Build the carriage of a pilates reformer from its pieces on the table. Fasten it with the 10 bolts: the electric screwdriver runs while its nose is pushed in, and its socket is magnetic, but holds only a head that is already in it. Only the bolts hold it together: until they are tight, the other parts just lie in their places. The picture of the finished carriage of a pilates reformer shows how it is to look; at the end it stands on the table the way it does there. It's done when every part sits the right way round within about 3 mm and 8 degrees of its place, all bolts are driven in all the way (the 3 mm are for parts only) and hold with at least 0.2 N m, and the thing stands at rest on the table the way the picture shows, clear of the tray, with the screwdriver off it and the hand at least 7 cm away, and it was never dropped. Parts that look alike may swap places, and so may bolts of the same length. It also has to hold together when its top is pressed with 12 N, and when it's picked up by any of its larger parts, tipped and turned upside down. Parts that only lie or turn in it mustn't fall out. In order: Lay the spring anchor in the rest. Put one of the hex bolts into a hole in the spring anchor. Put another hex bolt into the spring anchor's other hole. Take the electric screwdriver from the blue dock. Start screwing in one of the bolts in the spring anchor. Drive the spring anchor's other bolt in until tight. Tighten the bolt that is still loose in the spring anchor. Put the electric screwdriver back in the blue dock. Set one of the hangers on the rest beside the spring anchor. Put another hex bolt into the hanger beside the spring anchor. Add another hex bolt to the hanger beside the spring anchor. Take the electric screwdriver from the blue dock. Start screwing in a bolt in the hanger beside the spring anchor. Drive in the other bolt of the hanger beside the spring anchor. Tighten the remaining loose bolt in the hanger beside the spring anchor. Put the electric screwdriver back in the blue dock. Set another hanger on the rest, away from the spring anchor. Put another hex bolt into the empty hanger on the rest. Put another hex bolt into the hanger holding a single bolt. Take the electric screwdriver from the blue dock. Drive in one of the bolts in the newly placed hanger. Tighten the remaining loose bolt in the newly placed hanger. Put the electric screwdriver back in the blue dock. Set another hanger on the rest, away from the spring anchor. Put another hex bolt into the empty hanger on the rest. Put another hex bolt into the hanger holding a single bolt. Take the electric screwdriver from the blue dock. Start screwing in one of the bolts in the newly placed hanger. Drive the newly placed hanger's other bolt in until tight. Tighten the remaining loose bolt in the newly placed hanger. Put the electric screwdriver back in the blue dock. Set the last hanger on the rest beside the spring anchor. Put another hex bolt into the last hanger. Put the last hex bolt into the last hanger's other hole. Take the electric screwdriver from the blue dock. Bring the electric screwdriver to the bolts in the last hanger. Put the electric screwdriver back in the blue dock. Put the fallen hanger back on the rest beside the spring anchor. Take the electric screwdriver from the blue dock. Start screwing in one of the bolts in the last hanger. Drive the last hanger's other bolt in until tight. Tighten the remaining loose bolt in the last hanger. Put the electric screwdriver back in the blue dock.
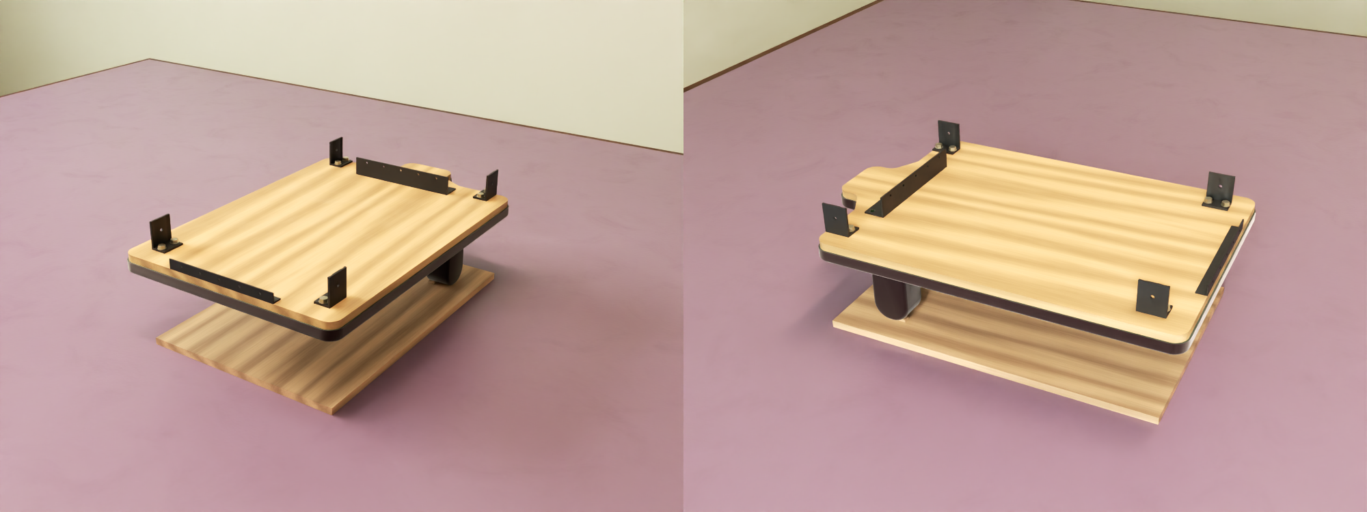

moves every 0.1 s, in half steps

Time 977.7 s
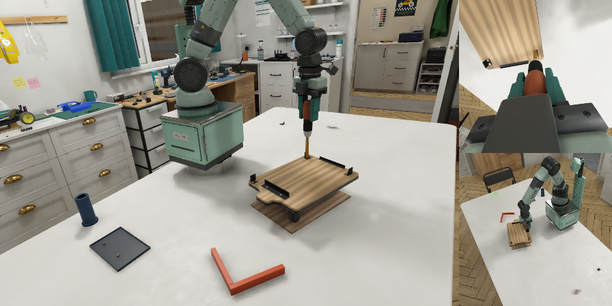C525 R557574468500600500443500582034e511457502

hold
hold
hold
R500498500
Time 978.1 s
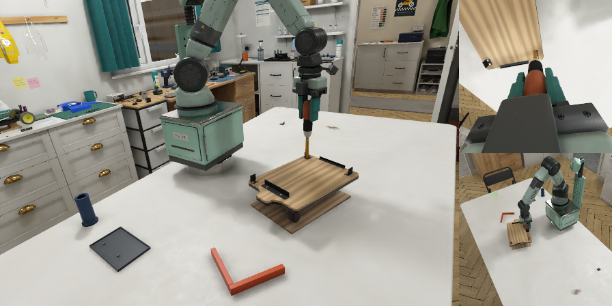C525 R557574468500600500443500582034e511457502

hold
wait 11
R500500500
R500506500
R500512500
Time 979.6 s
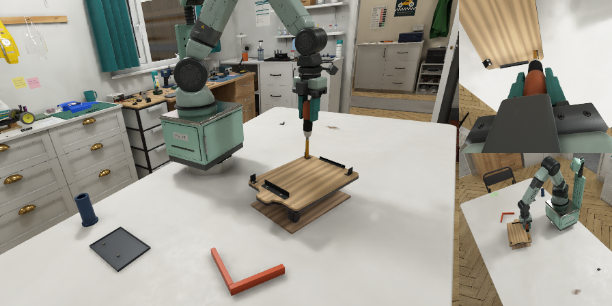C525 R557574468500600501443500582034e511457502

R500512500
hold
R500498500
R500494500
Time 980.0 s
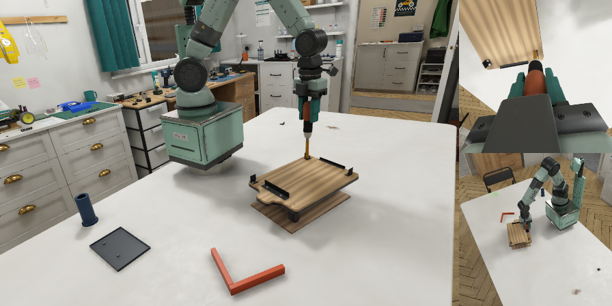C525 R557575468500600501443500582034e512457502

R500494500
hold
hold
hold
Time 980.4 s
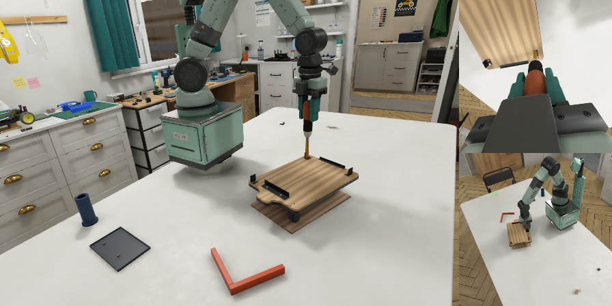C525 R557574468500600501443500582034e511457502

hold
hold
hold
hold
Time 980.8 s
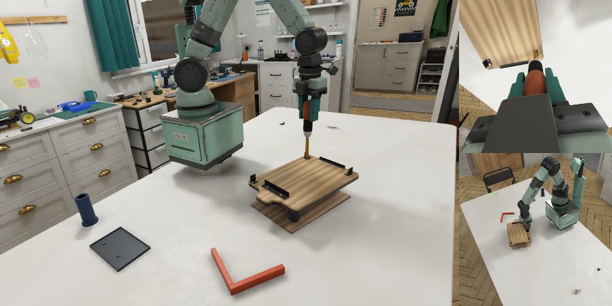C525 R557574468500600501443500582034e511457502

hold
hold
hold
hold
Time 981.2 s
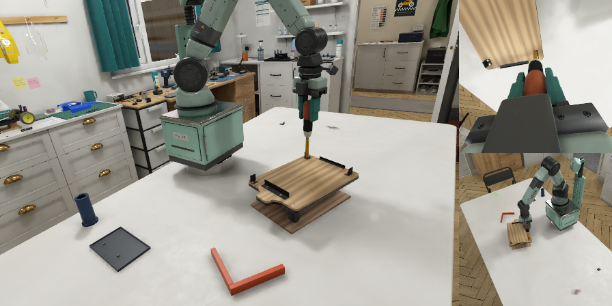C525 R557574468500600501443500582034e511457502

hold
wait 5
R500504500
R500512500
R500512500
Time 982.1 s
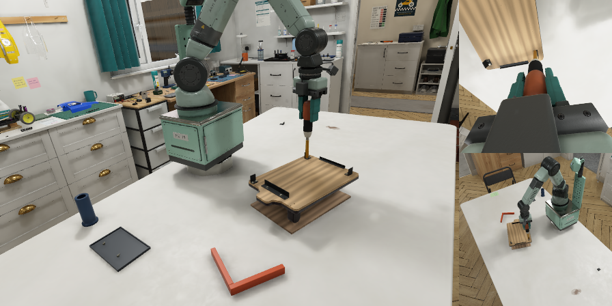C525 R557575468500600501443499582034e512458502

hold
R500500502
R500494502
R500494502
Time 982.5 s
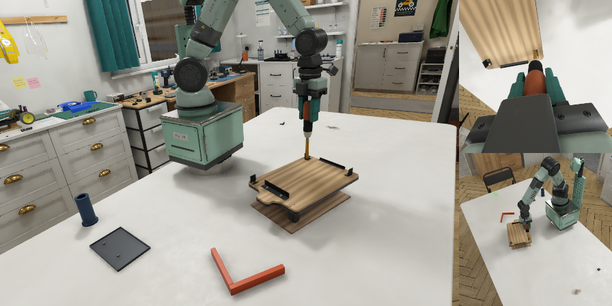C525 R557574468500600500443500582034e511457502

R500494500
hold
hold
hold
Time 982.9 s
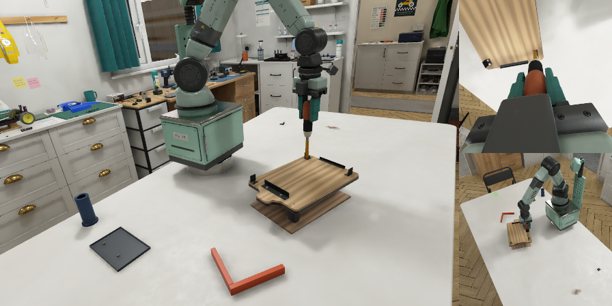C525 R557574468500600500443500582034e511457502

hold
hold
hold
hold
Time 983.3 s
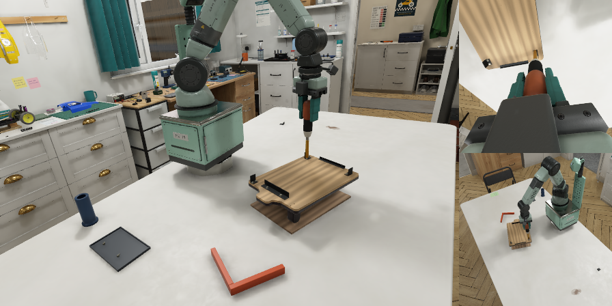C525 R557574468500600500443500582034e511457502

hold
hold
hold
hold
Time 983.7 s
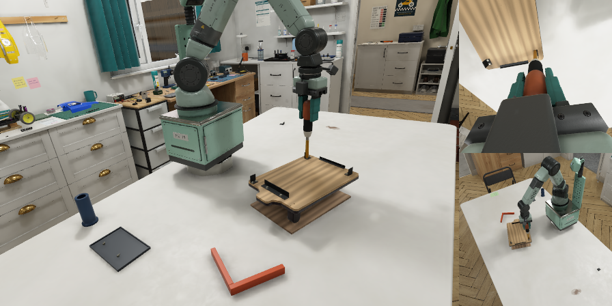C525 R557574468500600500443500582034e511457502

hold
hold
hold
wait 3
R500498500
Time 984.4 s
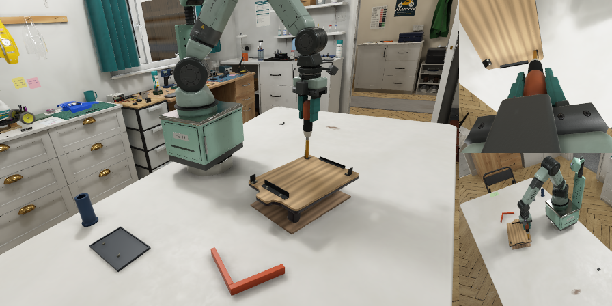C525 R557574468500600500443500582034e511457502

R500506500
R500512500
R500512500
hold
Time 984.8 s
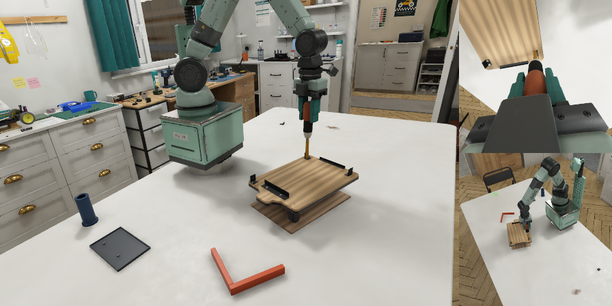C525 R557575468500600501443500582034e512458502

hold
hold
R498500502
R498494502
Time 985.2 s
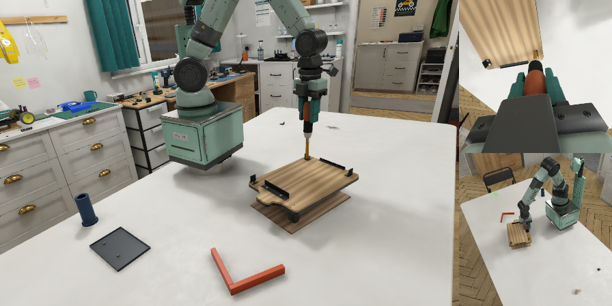C525 R557575468500600500443500582034e512458502

R500494502
R500494500
hold
R500496500
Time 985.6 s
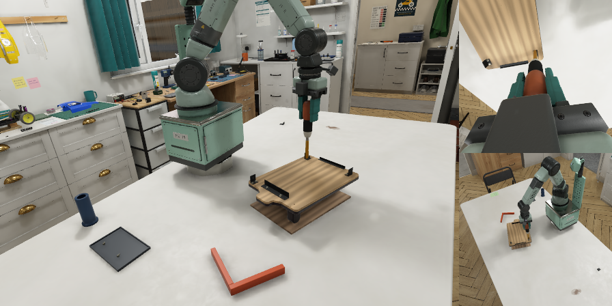C525 R557574468500600500443500582034e511457502

hold
hold
hold
hold
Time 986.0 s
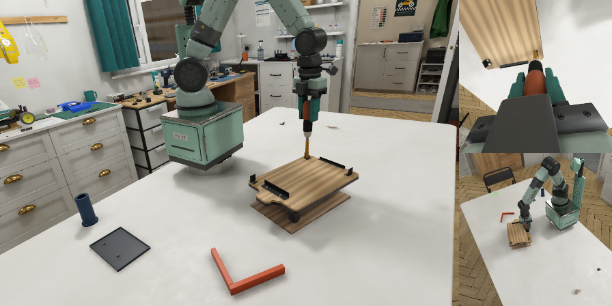C525 R557574468500600500443500582034e511457502

hold
hold
hold
hold
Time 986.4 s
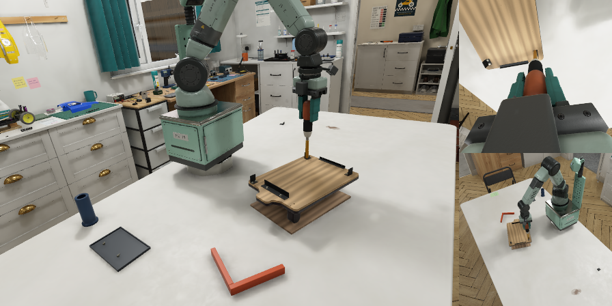C525 R557574468500600500443500582034e511457502

hold
hold
hold
hold
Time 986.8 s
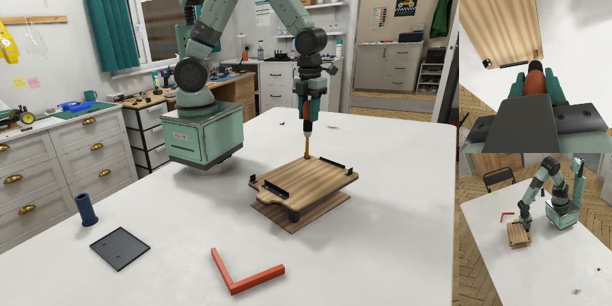C525 R557574468500600500443500582034e511457502

hold
hold
hold
hold
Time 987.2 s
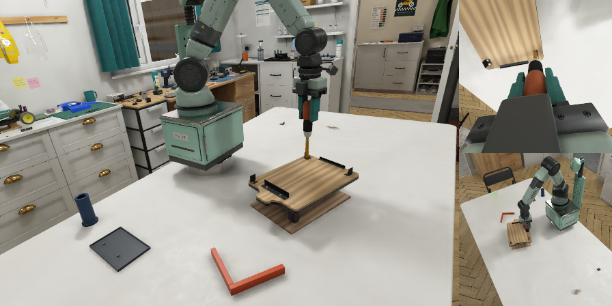C525 R557574468500600500443500582034e511457502

hold
hold
R500496500500498500500
R500496500500496500500
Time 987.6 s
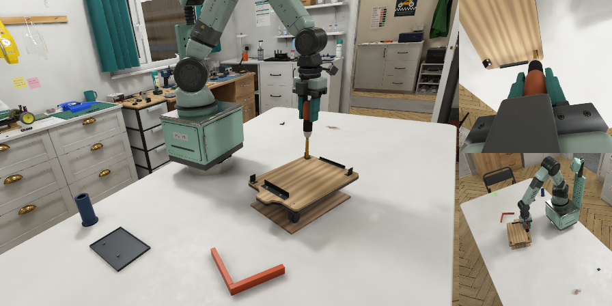C525 R557574468500600500443500582034e511457502

R500494500500496500500
hold
R500494500
R500496500500504500500
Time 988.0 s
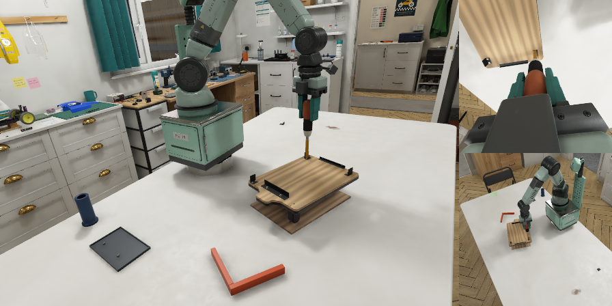C525 R557574468500600500441500581034e511457502

hold
hold
hold
hold
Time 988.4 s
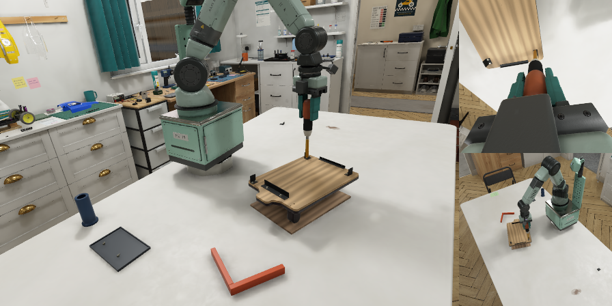C525 R557573468500600500443500582034e511457502

hold
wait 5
R500494500
R500486500
R506486497
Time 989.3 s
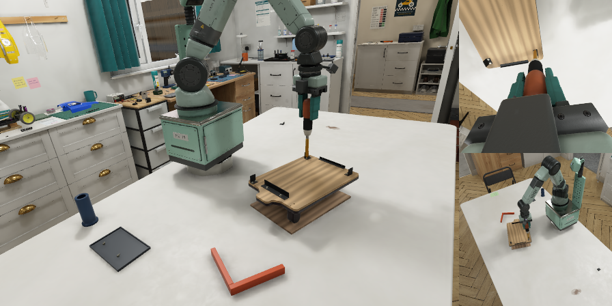C525 R557573468500600500443500582034e510456503

R515492493
R513498493
hold
hold
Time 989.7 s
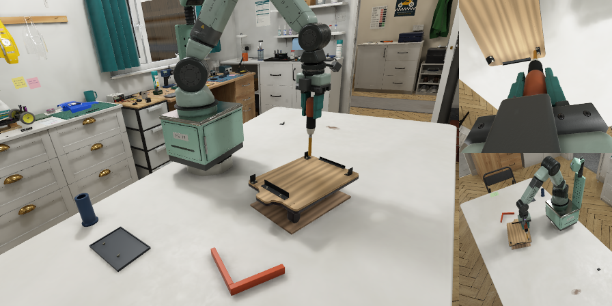C525 R559572467500600500443500582034e511457502

hold
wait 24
R502500504
R503502510
R503502514
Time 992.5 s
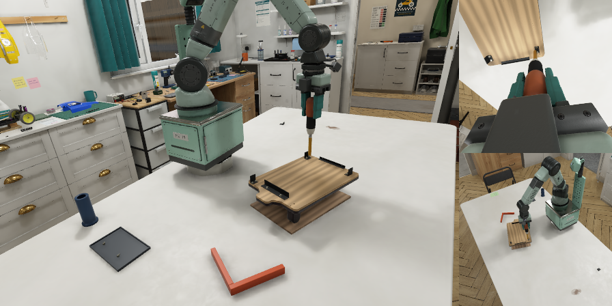C525 R559572468500600500443500582034e511457503

R503502512
R503504508
R502504504
R500504502
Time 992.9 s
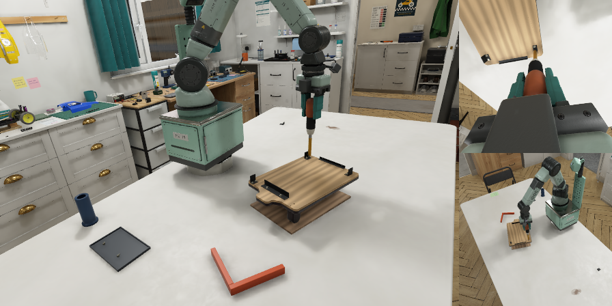C525 R560573470500600500443500582034e512458503

hold
R500500500
R500500500
hold
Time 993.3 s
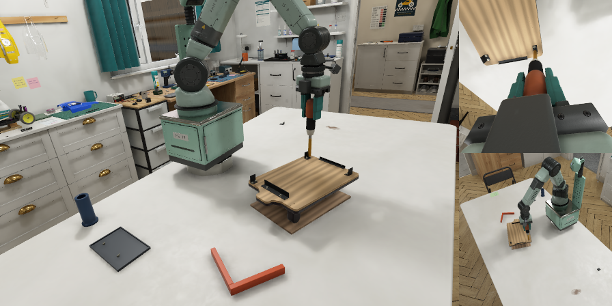C525 R560574470500600500443500582034e512458503

R500500500
hold
hold
hold
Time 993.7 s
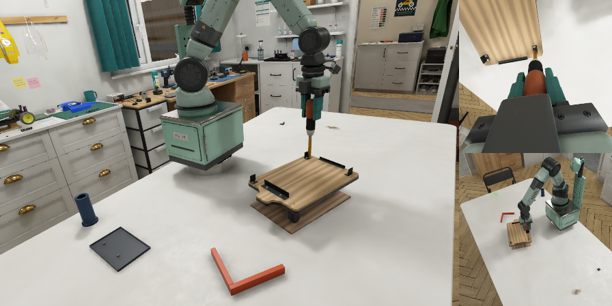C525 R560574470500600500443500582034e512458503

hold
hold
hold
hold
R502500498
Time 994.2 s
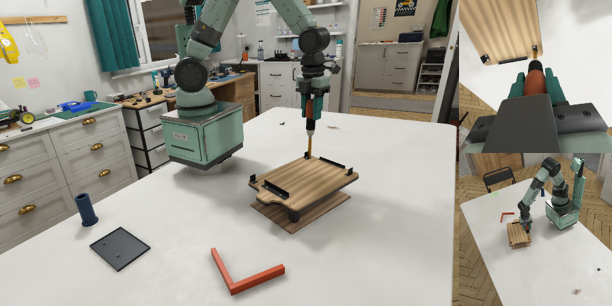C525 R560574470500600500443500582034e512458503

hold
R500498502
hold
R498498502
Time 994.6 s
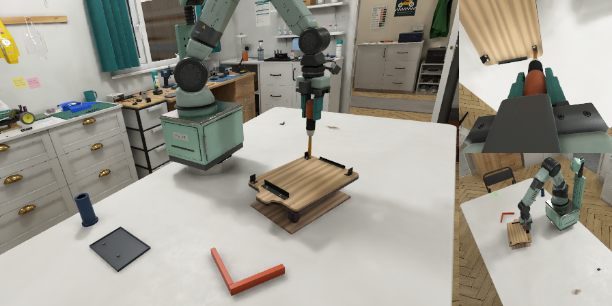C525 R560574470500600500443500582034e512458503

R498498500
R498498498
R500498498
hold
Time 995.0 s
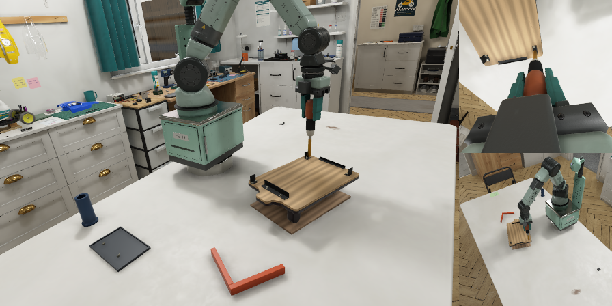C525 R559574470500600500443500582034e512458503

R502496500
hold
R500496500
hold
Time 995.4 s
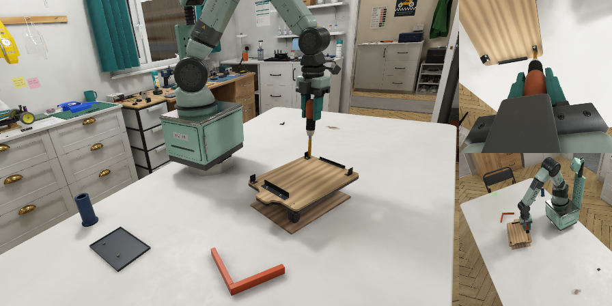C525 R559574470500600500443500582034e512458503

hold
hold
hold
hold
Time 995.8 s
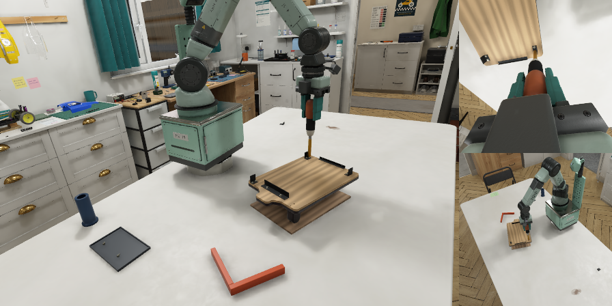C525 R559574470500600500443500582034e512458503

hold
R500498500
hold
hold
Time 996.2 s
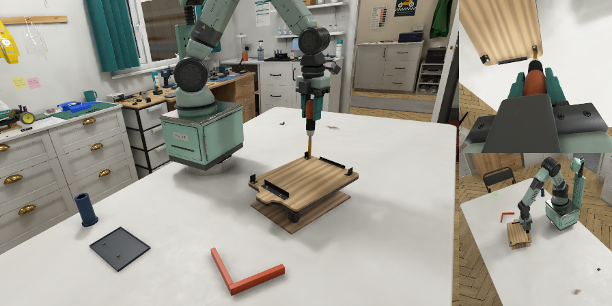C525 R559574470500600500443500582034e512458503

hold
hold
hold
hold
hold
hold
hold
hold
hold
R500498500
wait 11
R500502500
R500508500
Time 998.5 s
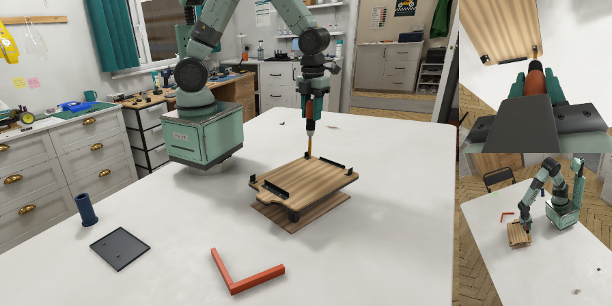C525 R560574470500600500443500582034e512458503

R500512500
R500512500
R500506500
R500498500
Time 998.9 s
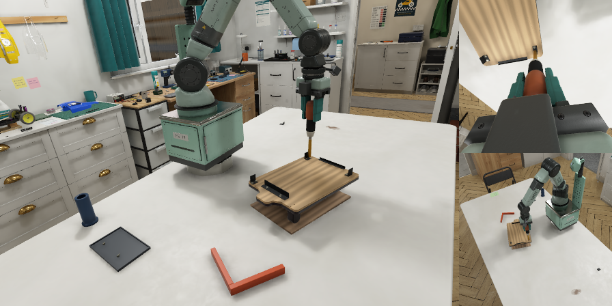C525 R560575470500600500443500582034e513458503

R500494500
R500494500
hold
hold
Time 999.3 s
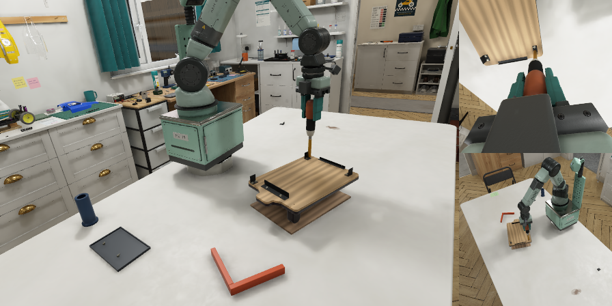C525 R560574470500600500443500582034e513458503

hold
hold
hold
hold
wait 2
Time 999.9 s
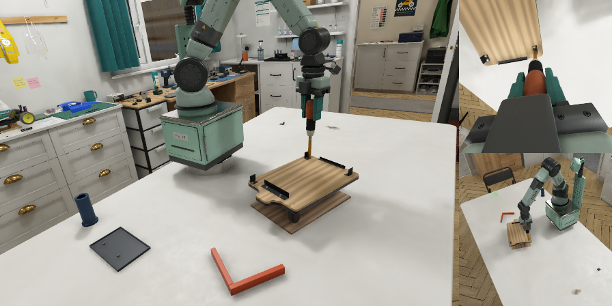C525 R560574470500600500443500582034e513458503

hold
hold
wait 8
R500500500
R500508500
